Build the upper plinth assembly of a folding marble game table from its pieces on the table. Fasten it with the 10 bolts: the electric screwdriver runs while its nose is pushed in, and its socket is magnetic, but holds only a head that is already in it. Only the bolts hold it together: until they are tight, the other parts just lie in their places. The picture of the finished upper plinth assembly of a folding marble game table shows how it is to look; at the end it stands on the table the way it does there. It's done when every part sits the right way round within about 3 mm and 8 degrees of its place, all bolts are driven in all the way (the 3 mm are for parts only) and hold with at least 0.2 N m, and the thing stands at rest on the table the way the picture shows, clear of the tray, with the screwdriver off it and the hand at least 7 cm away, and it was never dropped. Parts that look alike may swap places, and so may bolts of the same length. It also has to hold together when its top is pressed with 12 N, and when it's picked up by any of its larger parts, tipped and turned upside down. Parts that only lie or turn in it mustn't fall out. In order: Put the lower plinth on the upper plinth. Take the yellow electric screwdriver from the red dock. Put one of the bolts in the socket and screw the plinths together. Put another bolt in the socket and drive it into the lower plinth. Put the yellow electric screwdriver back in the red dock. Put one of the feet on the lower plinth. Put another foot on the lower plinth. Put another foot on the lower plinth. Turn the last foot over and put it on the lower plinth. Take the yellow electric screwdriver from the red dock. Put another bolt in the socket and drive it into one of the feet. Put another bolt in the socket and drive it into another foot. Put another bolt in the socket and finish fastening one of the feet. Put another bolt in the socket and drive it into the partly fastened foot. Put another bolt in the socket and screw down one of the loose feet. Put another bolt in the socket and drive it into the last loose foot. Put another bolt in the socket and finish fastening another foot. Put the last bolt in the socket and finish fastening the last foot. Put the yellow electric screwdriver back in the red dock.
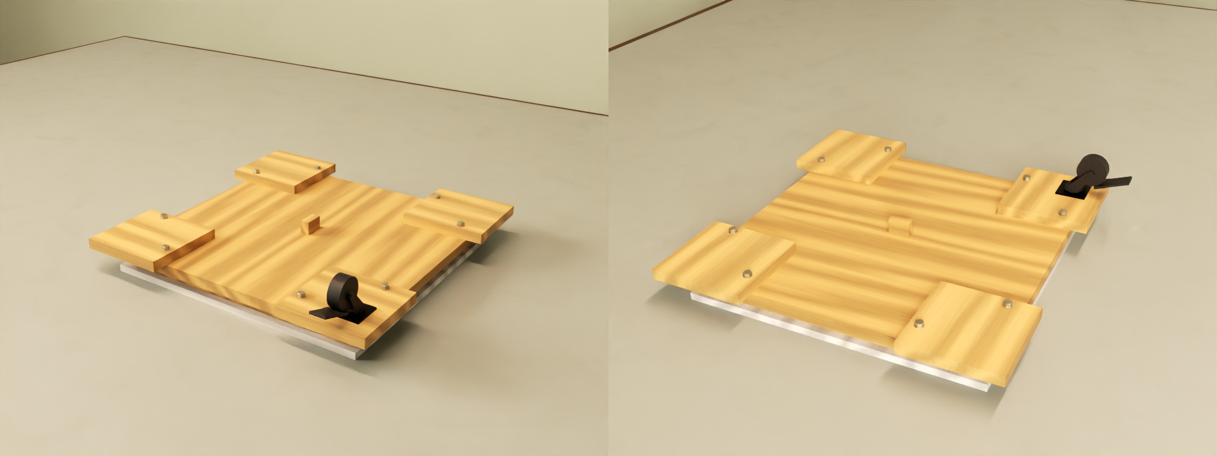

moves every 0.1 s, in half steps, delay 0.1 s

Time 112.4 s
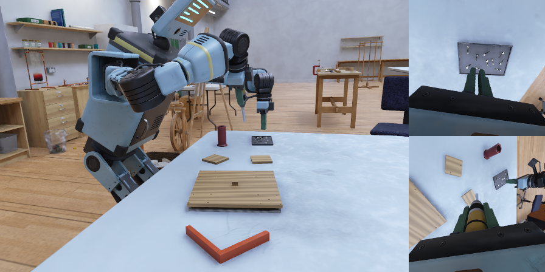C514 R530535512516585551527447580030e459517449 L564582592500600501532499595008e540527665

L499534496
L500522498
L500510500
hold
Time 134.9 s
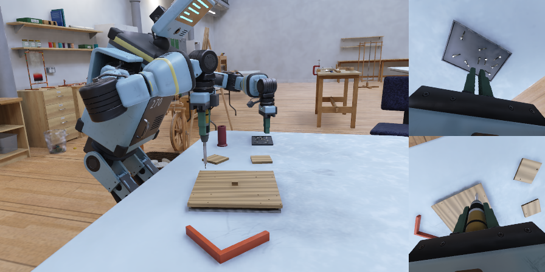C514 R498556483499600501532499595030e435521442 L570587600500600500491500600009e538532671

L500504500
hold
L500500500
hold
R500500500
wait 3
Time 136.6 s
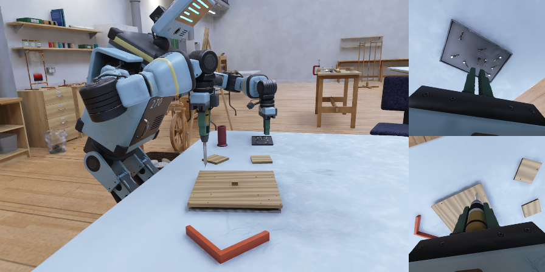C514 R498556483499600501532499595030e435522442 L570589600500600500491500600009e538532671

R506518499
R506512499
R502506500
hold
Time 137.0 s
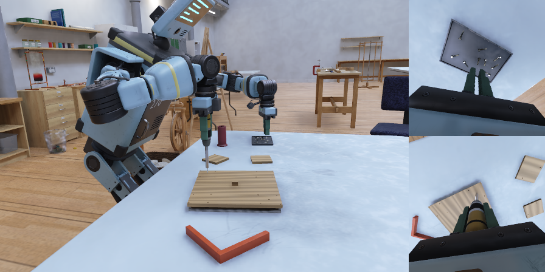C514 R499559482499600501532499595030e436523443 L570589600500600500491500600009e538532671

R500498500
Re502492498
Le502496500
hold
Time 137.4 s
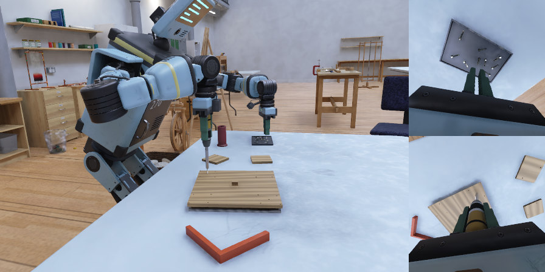C514 R499560482499600501532499595030e436522442 L569589600500600500491500600009e538533671

hold
hold
hold
hold
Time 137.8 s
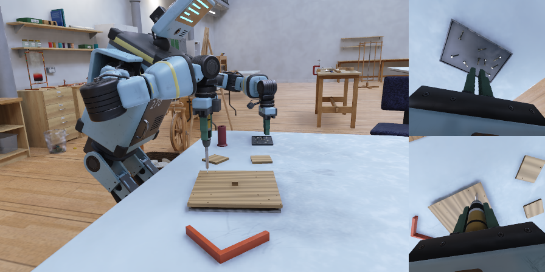C514 R499560482499600501532499595030e436521442 L570589600500600500491500600009e538532671

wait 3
R500500500
R500502500
hold
R500502500
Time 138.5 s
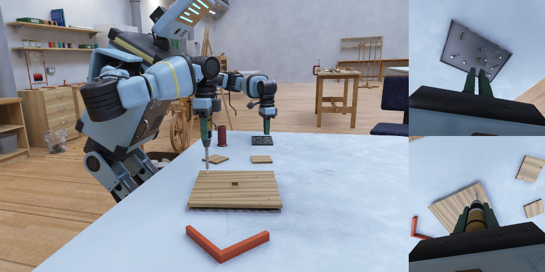C514 R499560482499600501532499595030e435521442 L570589600500600500491500600009e538532671

R500502500
R500502500
R500502500
hold
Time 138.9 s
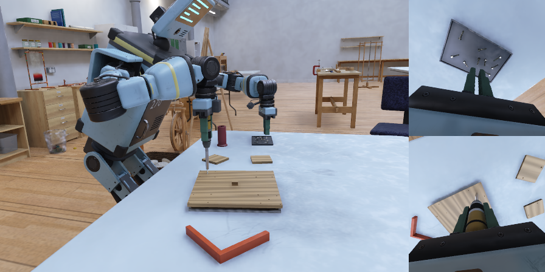C514 R499560482499600501532499595030e435522442 L569588600500600500491500600009e538532671

hold
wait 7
Re509540507
hold
R498502500
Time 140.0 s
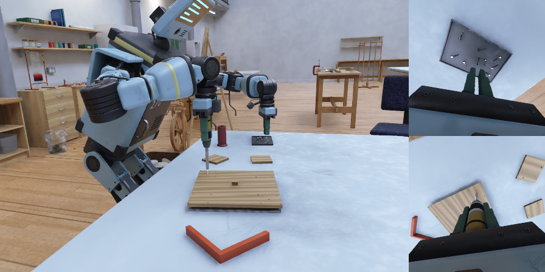C514 R499560482499600501531499595030e436525443 L569589600500600500491500600009e538532671

hold
hold
R500504500
R500506500
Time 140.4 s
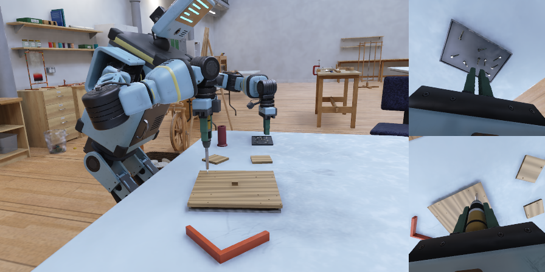C514 R499560482499600501532499595030e436527443 L569588600500600500491500600009e538532671

hold
R500506500
hold
R498508500
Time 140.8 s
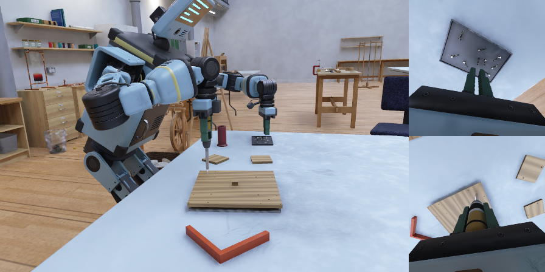C514 R499561482499600501532499595030e436527443 L569588600500600500491500600009e538532671

hold
R497506495
R499506496500500502500
hold
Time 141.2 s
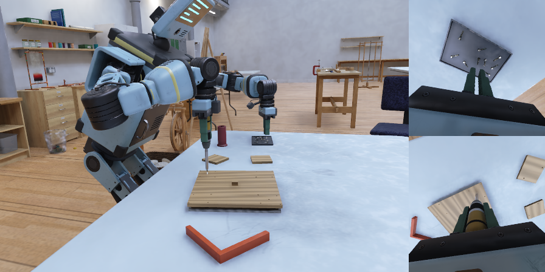C514 R499561482499600501531499595030e436527443 L569588601500600500491500600009e538532671

R502506500
R504506501
R504508503
hold
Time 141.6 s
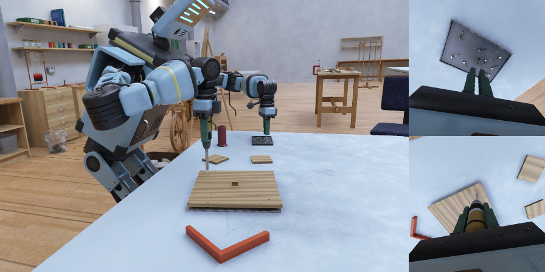C514 R499561482498600501531500595030e436527443 L569588600500600500491500600009e538532671

R498504502
R498498502
R498502502
R498506502
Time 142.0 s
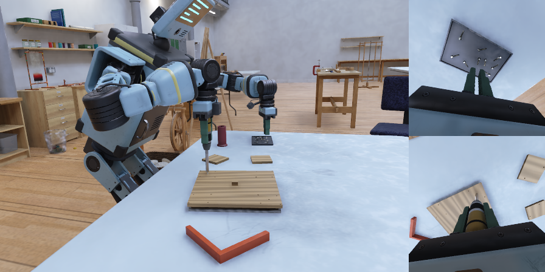C514 R499562482499600501531500595030e436527443 L570588600500600500491500600009e538532671

R496508499
R496510499
hold
R498506498
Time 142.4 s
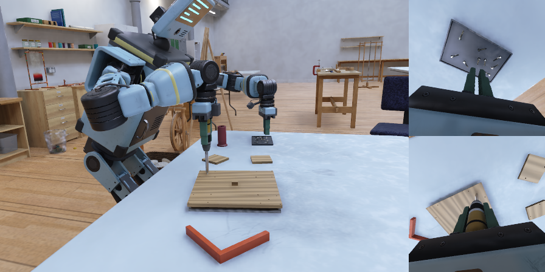C514 R499563482499600500531500595030e435527443 L569588600500600500491500600009e538532671

R498508498
R500508500
hold
hold
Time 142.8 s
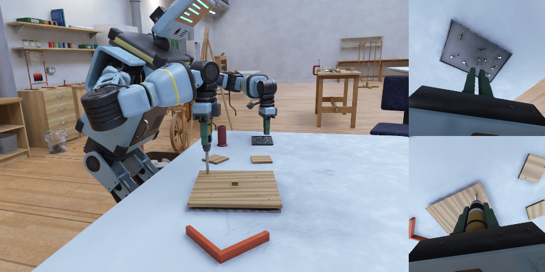C514 R499563482499600501532499595030e435527443 L569589600500600500491500600009e538532671

hold
hold
hold
hold
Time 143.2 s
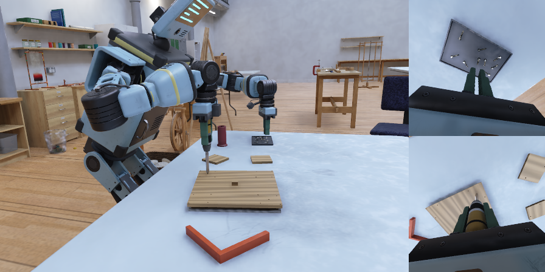C514 R499563482499600501532500595030e435528443 L569589600500600500491500600009e538532671

Re508546511
R498508500
hold
hold
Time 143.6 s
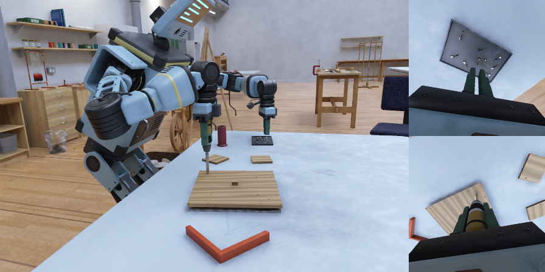C514 R499564482499600501531500595030e436533445 L570588600500600500491500600009e538532671

hold
R498508500
hold
hold
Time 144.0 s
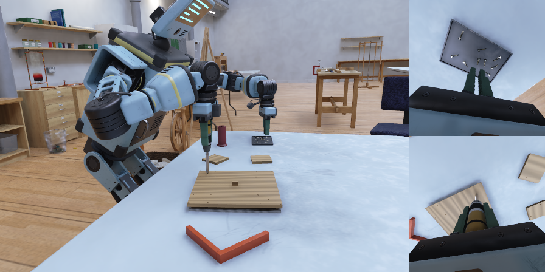C514 R499564482499600501531500595030e436533445 L569589600500600500491500600009e538532671

hold
R498508500
hold
hold
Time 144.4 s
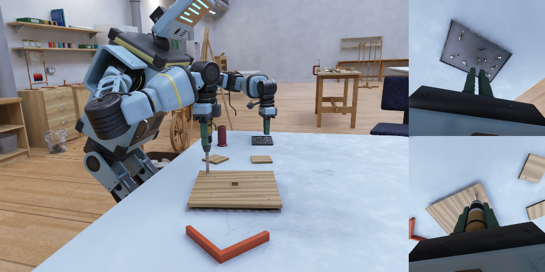C514 R499564482499600501531500595030e436533445 L569589600500600500491500600009e538532671

hold
hold
R498508502
hold
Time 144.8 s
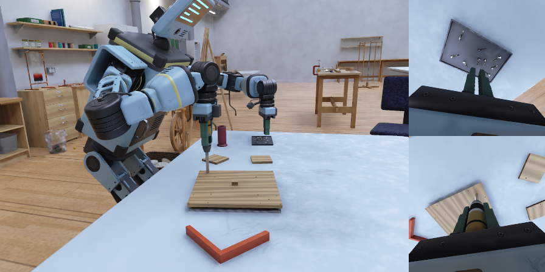C514 R499564482499600501531500595030e436533445 L569588600500600500491500600009e538532671

hold
R498508500
hold
hold
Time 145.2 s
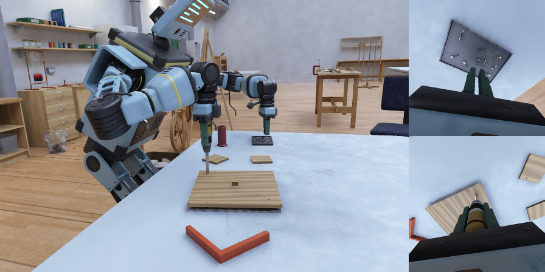C514 R499564482499600500531500595030e436533445 L569588600500600500491500600009e538532671

hold
hold
hold
R498508500
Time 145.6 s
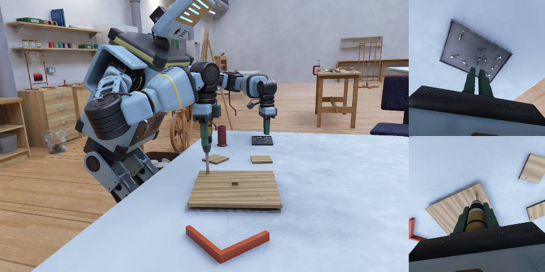C514 R499564482499600500531500595030e436533445 L569588600500600500491500600009e538532671

hold
hold
hold
hold
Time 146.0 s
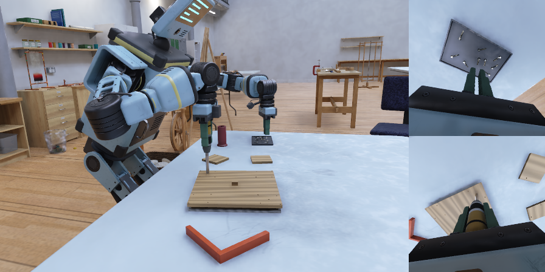C514 R499565482499600501531500595030e436533445 L569588600500600500491500600009e538532671

R498508500
hold
hold
hold
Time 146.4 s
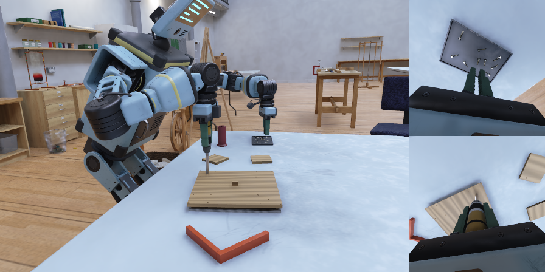C514 R499565482499600501531500595030e436533445 L569588600500600500491500600009e538532671

R498508500
hold
hold
hold
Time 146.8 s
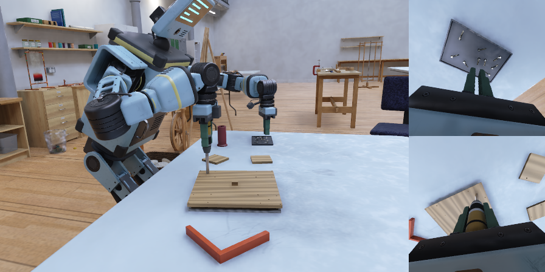C514 R499565482499600501531500595030e436533445 L569588600500600500491500600009e538532671

R498508500
hold
hold
hold
